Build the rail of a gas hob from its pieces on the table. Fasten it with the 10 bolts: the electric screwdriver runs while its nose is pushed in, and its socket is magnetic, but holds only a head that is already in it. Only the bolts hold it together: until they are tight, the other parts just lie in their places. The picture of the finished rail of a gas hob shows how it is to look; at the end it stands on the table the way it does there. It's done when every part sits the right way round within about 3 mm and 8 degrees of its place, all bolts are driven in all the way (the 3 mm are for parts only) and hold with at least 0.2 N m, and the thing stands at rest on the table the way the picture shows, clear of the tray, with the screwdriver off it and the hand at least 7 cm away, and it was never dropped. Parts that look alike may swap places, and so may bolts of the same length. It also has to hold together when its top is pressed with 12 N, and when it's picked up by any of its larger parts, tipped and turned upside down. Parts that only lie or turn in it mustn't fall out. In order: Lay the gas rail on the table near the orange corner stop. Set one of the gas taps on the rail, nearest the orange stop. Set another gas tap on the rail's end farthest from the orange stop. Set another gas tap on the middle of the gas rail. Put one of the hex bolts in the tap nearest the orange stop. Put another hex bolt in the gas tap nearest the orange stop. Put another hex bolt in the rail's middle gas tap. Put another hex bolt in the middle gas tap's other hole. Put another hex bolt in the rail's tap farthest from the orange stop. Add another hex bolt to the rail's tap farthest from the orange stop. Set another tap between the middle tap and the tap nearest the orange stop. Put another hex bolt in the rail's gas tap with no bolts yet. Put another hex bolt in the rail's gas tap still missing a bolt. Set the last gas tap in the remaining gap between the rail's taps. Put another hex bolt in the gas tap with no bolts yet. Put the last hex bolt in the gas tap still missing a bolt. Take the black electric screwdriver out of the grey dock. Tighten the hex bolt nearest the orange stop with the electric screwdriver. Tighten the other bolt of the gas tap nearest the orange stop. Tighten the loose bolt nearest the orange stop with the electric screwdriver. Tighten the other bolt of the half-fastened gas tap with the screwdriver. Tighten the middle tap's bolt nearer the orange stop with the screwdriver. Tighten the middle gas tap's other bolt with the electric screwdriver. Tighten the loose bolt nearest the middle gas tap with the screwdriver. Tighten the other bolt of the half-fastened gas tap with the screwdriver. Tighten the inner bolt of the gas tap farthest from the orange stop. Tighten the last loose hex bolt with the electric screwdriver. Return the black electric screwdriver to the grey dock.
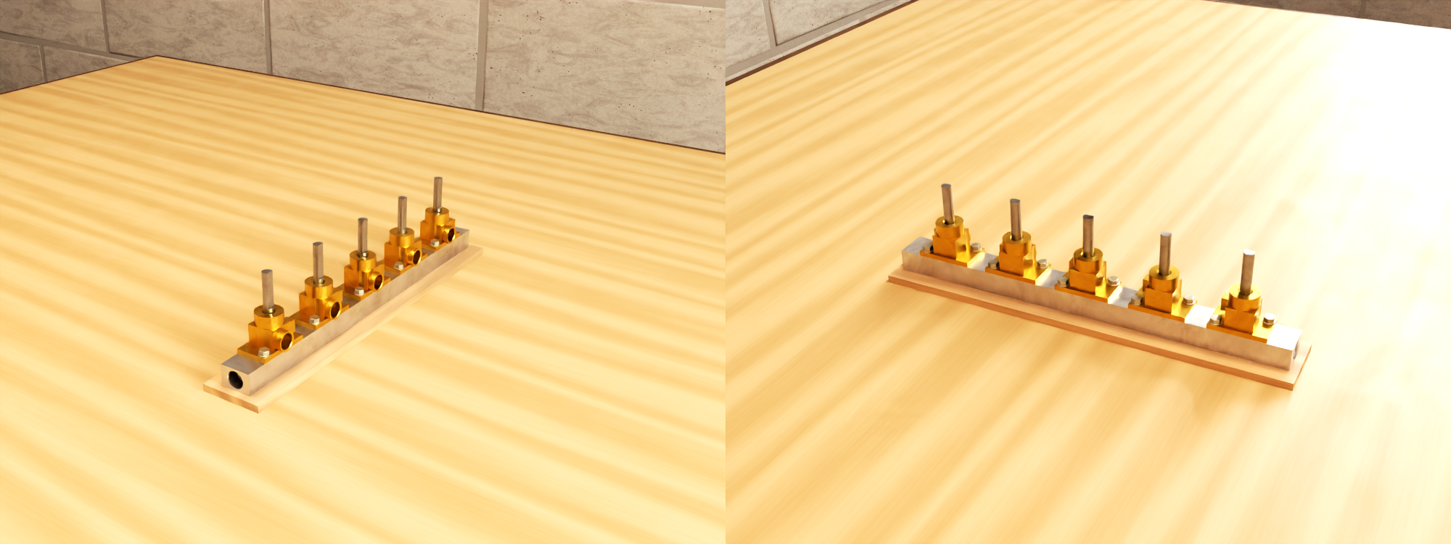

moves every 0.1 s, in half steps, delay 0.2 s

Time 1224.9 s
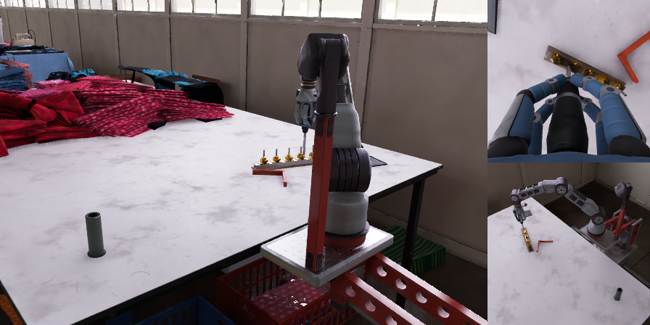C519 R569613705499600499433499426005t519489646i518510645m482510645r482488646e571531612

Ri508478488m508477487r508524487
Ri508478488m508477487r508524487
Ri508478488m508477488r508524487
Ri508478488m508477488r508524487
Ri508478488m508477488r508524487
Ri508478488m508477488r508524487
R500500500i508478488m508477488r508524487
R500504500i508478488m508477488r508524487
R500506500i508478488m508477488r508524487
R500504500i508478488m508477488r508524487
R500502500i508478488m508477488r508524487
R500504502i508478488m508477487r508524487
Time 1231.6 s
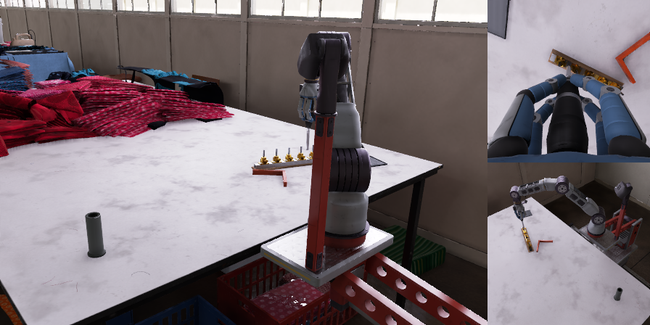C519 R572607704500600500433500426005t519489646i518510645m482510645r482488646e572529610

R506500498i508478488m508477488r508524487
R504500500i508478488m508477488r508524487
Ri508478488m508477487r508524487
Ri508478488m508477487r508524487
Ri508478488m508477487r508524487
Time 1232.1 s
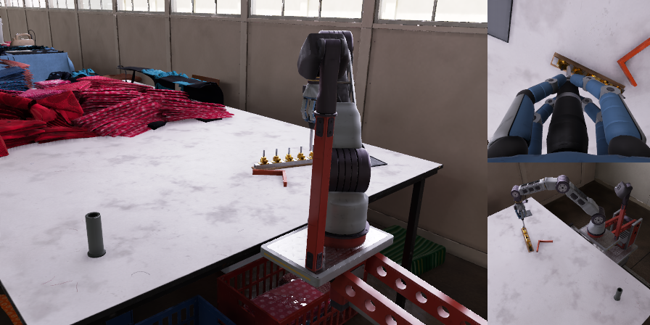C519 R575608703500600500433500426005t519489646i518510645m482510645r482488646e573528610

Ri508478488m508477488r508524487
Ri508478488m508477488r508524487
Ri508478488m508477487r508524487
Ri508478488m508477487r508524487
Ri508478488m508477487r508524487
Ri508478488m508477488r508524487
Ri508478488m508477488r508524487
Ri508478488m508477487r508524487
Ri508478488m508477487r508524487
Ri508478488m508477487r508524487
Ri508478488m508477487r508524487
Ri508478488m508477488r508524487
Ri508478488m508477488r508524487
Ri508478488m508477487r508524487
Ri508478488m508477487r508524487
Ri508478488m508477487r508524487
Ri508478488m508477487r508524487
Ri508478488m508477487r508524487
Ri508478488m508477487r508524487
Ri508478488m508477488r508524487
Ri508478488m508477488r508524487
Ri508478488m508477487r508524487
Ri508478488m508477487r508524487
Ri508478488m508477487r508524487
Ri508478488m508477487r508524487
Ri508478488m508477487r508524487
Ri508478488m508477487r508524487
Ri508478488m508477487r508524487
Ri508478488m508477487r508524487
Ri508478488m508477487r508524487
Ri508478488m508477487r508524487
Ri508478488m508477487r508524487
Ri508478488m508477488r508524487
Ri508478488m508477488r508524487
Ri508478488m508477487r508524487
Ri508478488m508477487r508524487
Ri508478488m508477487r508524487
Ri508478488m508477487r508524487
Ri508478488m508477487r508524487
Ri508478488m508477487r508524487
Ri508478488m508477487r508524487
Ri508478488m508477487r508524487
Ri508478488m508477488r508524488
Ri508478488m508477488r508524488
Ri508478488m508477487r508524487
Ri508478488m508477488r508524487
Ri508478488m508477488r508524487
Ri508478488m508477488r508524487
Ri508478488m508477487r508524487
Ri508478488m508477487r508524487
Ri508478488m508477488r508524487
Ri508478488m508477488r508524487
Ri508478488m508477488r508524487
Ri508478488m508477488r508524487
Ri508478488m508477488r508524487
Ri508478488m508477488r508524487
Ri508478488m508477488r508524487
Ri508478488m508477488r508524487
Ri508478488m508477488r508524487
Ri508478488m508477488r508524487
Ri508478488m508477488r508524487
Ri508478488m508477488r508524487
Ri508478488m508477488r508524487
Ri508478488m508477488r508524487
Ri508478488m508477488r508524487
Ri508478488m508477488r508524487
Ri508478488m508477488r508524487
Ri508478488m508477488r508524487
Ri508478488m508477488r508524487
Ri508478488m508477488r508524487
Ri508478488m508477488r508524487
Ri508478488m508477488r508524487
Ri508478488m508477488r508524487
Ri508478488m508477488r508524487
Ri508478488m508477488r508524487
Ri508478488m508477488r508524487
Ri508478488m508477488r508524487
Ri508478488m508477488r508524487
Ri508478488m508477488r508524487
Ri508478488m508477488r508524487
Ri508478488m508477488r508524487
Ri508478488m508477488r508524487
Ri508478488m508477488r508524487
Ri508478488m508477488r508524487
Ri508478488m508477488r508524487
Ri508478488m508477488r508524487
Ri508478488m508477488r508524487
Ri508478488m508477488r508524487
Ri508478488m508477488r508524487
Ri508478488m508477488r508524487
Ri508478488m508477488r508524487
Ri508478488m508477488r508524487
Ri508478488m508477488r508524487
Ri508478488m508477488r508524487
Ri508478488m508477488r508524487
Ri508478488m508477488r508524487
Ri508478488m508477488r508524487
R502500496i508478488m508477488r508524487
R504504494i508478488m508477488r508524487
R506506492i508478488m508477488r508524487
R506508492i508478488m508477488r508524487
R506508492i508478488m508477488r508524487
R506508492i508478488m508477488r508524487
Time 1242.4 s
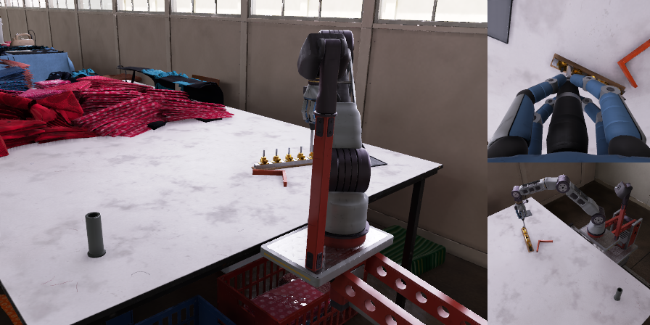C519 R576609702500600500433500426005t519489646i518510645m482510645r482488646e574528609

R504508494i508478488m508477488r508524487
R502512498i508478488m508477488r508524487
R500514500i508478488m508477488r508524487
R500514498i508478488m508477488r508524487
R498508500i508478488m508477488r508524487
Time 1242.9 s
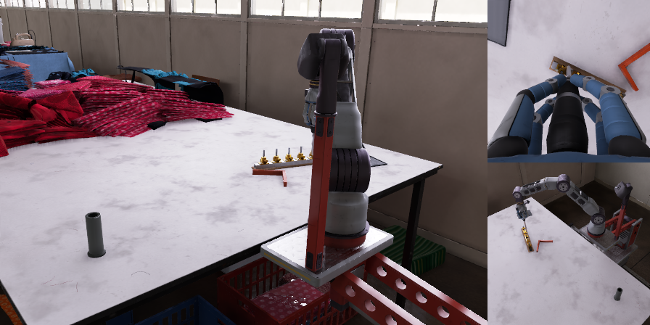C519 R577612700500600500433500426005t519489646i518510645m482510645r482488646e574527608

R498502504i508478488m508477488r508524487
R496498504i508478488m508477488r508524487
R496500504i508478488m508477488r508524487
R496500504i508478488m508477488r508524487
R498498504i508478488m508477488r508524487
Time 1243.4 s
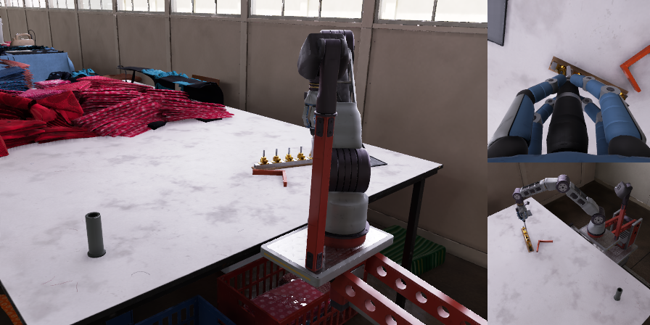C519 R577614701500600500433500426005t519489646i518510645m482510645r482488646e574528609

R498496504i508478488m508477488r508524487
R498498502i508478488m508477488r508524487
R498498498i508478488m508477488r508524487
R500494496i508478488m508477488r508524487
R502490496i508478488m508477488r508524487
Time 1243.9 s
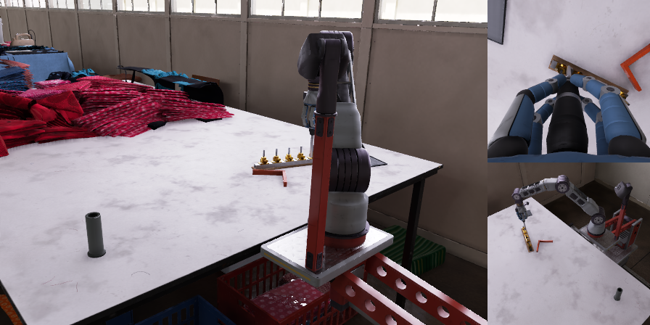C519 R576615702500600500433500426005t519489646i518510645m482510645r482488646e574529610

R502488498i508478488m508477488r508524487
R500488502i508478488m508477488r508524487
R498486504i508478488m508477488r508524487
R498484506i508478488m508477488r508524487
R498482506i508478488m508477488r508524487
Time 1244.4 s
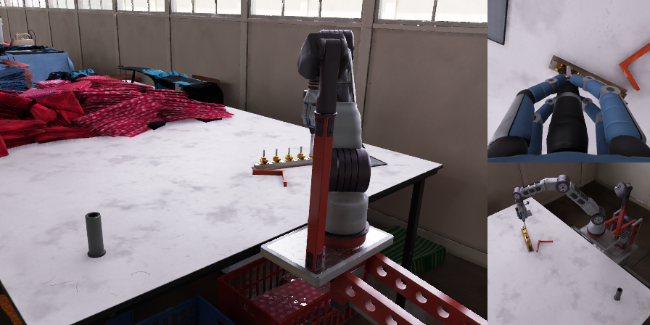C519 R576613701500600500433500426005t519489646i518510645m482510645r482488646e574528609

R498484506i508478488m508477488r508524487
R498484504i508478488m508477488r508524487
R498488504i508478488m508477488r508524487
Ri508478488m508477488r508524487
Ri508478488m508477488r508524487
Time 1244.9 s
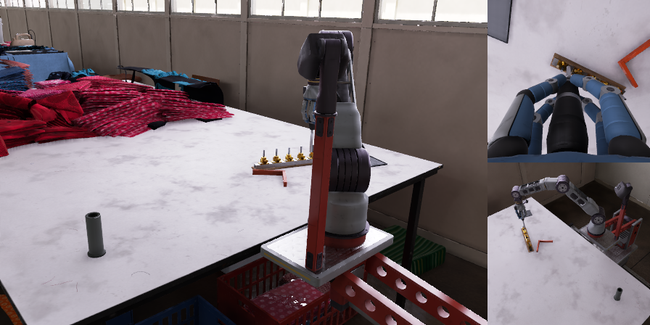C519 R575609703500600500433500426005t519489646i518510645m482510645r482488646e574528610

Ri508478488m508477488r508524487
Ri508478488m508477488r508524487
Ri508478488m508477488r508524487
Ri508478488m508477488r508524487
Ri508478488m508477488r508524487
Ri508478488m508477488r508524487
Ri508478488m508477488r508524487
Ri508478488m508477488r508524487
Ri508478488m508477488r508524487
Ri508478488m508477488r508524487
Ri508478488m508477488r508524487
Ri508478488m508477488r508524487
Ri508478488m508477488r508524487
Ri508478488m508477488r508524487
Ri508478488m508477488r508524487
Ri508478488m508477488r508524487
Ri508478488m508477488r508524487
Ri508478488m508477488r508524487
Ri508478488m508477488r508524487
Ri508478488m508477488r508524487
Ri508478488m508477488r508524487
Ri508478488m508477488r508524487
Ri508478488m508477488r508524487
Ri508478488m508477488r508524487
Ri508478488m508477488r508524487
Ri508478488m508477488r508524487
Ri508478488m508477488r508524487
Ri508478488m508477488r508524487
Ri508478488m508477488r508524487
Ri508478488m508477488r508524487
Ri508478488m508477488r508524487
Ri508478488m508477488r508524487
Ri508478488m508477488r508524487
Ri508478488m508477488r508524487
Ri508478488m508477488r508524487
Ri508478488m508477488r508524487
Ri508478488m508477488r508524487
Ri508478488m508477488r508524487
Ri508478488m508477488r508524487
Ri508478488m508477488r508524487
Ri508478488m508477488r508524487
Ri508478488m508477488r508524487
Ri508478488m508477488r508524487
Ri508478488m508477488r508524487
Ri508478488m508477488r508524487
Ri508478488m508477488r508524487
Ri508478488m508477488r508524487
Ri508478488m508477488r508524487
Ri508478488m508477488r508524487
Ri508478488m508477488r508524487
Ri508478488m508477488r508524487
Ri508478488m508477488r508524487
Ri508478488m508477488r508524487
Ri508478488m508477488r508524487
Ri508478488m508477488r508524487
Ri508478488m508477488r508524487
Ri508478488m508477488r508524487
Ri508478488m508477488r508524487
Ri508478488m508477488r508524487
Ri508478488m508477488r508524487
Ri508478488m508477488r508524487
Ri508478488m508477488r508524487
Ri508478488m508477488r508524487
Ri508478488m508477488r508524487
Ri508478488m508477488r508524487
Ri508478488m508477488r508524487
Ri508478488m508477488r508524487
Ri508478488m508477488r508524487
Ri508478488m508477488r508524487
Ri508478488m508477488r508524487
Ri508478488m508477488r508524487
Ri508478488m508477488r508524487
Ri508478488m508477488r508524487
Ri508478488m508477488r508524487
Ri508478488m508477488r508524487
Ri508478488m508477488r508524487
Ri508478488m508477488r508524487
Ri508478488m508477488r508524487
Ri508478488m508477488r508524487
Ri508478488m508477488r508524487
Ri508478488m508477488r508524487
Ri508478488m508477488r508524487
Ri508478488m508477488r508524487
Ri508478488m508477488r508524487
Ri508478488m508477488r508524487
Ri508478488m508477488r508524487
Ri508478488m508477488r508524487
Ri508478488m508477488r508524487
Ri508478488m508477488r508524487
Ri508478488m508477488r508524487
Ri508478488m508477488r508524487
Ri508478488m508477488r508524487
Ri508478488m508477488r508524487
Ri508478488m508477488r508524487
Ri508478488m508477488r508524487
Ri508478488m508477488r508524487
Ri508478488m508477488r508524487
R498500500i508478488m508477488r508524487
R498506502i508478488m508477488r508524487
R498510502498500498500i508478488m508477488r508524487
R498510502i508478488m508477488r508524487
R498508502i508478488m508477488r508524487
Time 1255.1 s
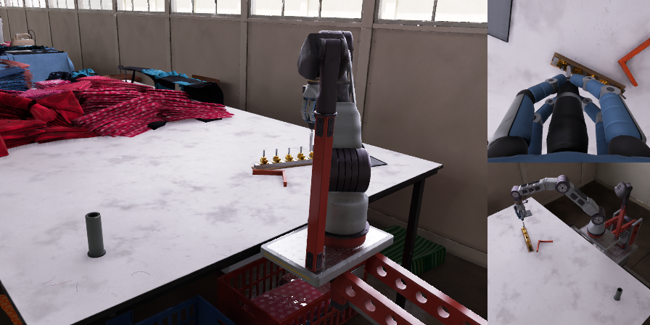C519 R575609703500600500433500426005t519489646i518510645m482510645r482488646e573529610

R500508500i508478488m508477488r508524487
R500508500i508478488m508477488r508524487
R500506500i508478488m508477488r508524487
R500506500i508478488m508477488r508524487
R500506500i508478488m508477488r508524487
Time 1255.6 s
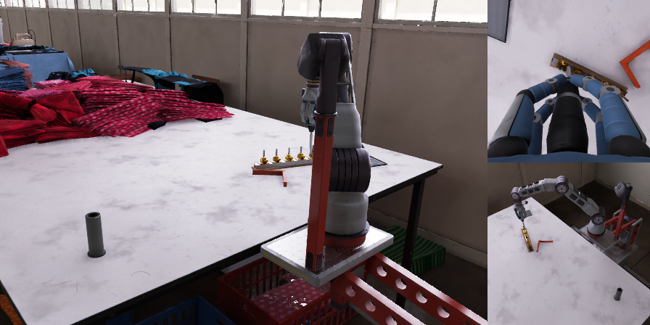C519 R575612704501600499433500426005t519489646i518510645m482510645r482488646e573530611

R500504500i508478488m508477488r508524487
Ri508478488m508477488r508524487
Ri508478488m508477488r508524487
Ri508478488m508477488r508524487
Ri508478488m508477488r508524487
Ri508478488m508477488r508524487
Ri508478488m508477488r508524487
Ri508478488m508477488r508524487
Ri508478488m508477488r508524487
R500502500i508478488m508477488r508524487
R500504500i508478488m508477488r508524487
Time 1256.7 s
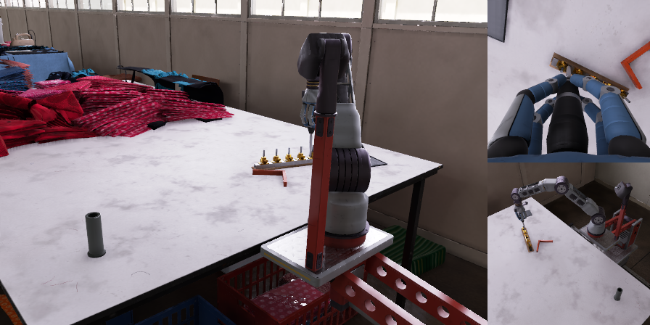C519 R575613704501600499433500426005t519489646i518510645m482510645r482488646e573530611

R500506498i508478488m508477488r508524487
R500504498i508478488m508477488r508524487
R500506500i508478488m508477488r508524487
Ri508478488m508477488r508524487
R500508500i508478488m508477488r508524487
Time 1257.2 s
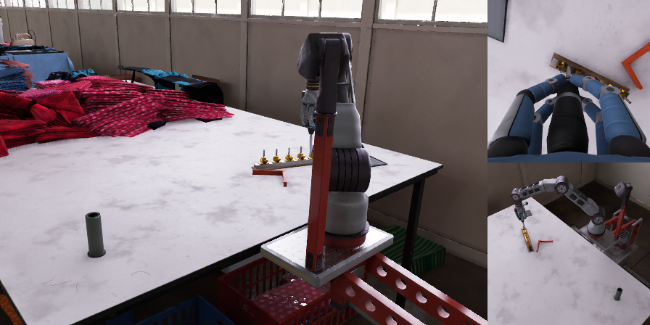C519 R575614703501600500433501426005t519489646i518510645m482510645r482488646e573530611

R500510500i508478488m508477488r508524487
R500512500i508478488m508477488r508524487
R500510498i508478488m508477487r508524486
R500508498i508478488m508477488r508524487
R500510500i508478488m508477488r508524487
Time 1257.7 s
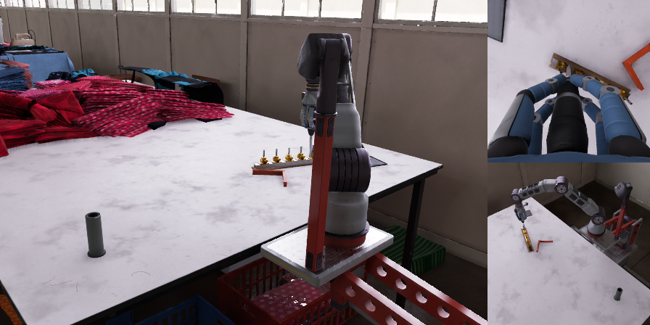C519 R575615704501600499433500426005t519489646i518510645m482510645r482488646e573530612

R500510500i508478488m508477488r508524487
R500510500i508478488m508477488r508524487
Ri508478488m508477488r508524487
Ri508478488m508477488r508524487
Ri508478488m508477488r508524487
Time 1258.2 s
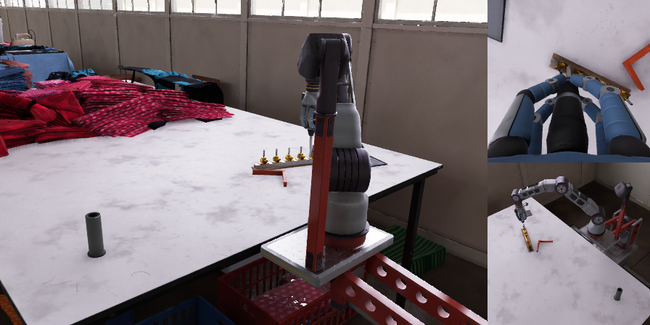C519 R575616703501600500433500426005t519489646i518510645m482510645r482488646e573530612

Ri508478488m508477488r508524487
R500510500i508478488m508477488r508524487
Ri508478488m508477487r508524487
Ri508478488m508477487r508524487
Ri508478488m508477488r508524487
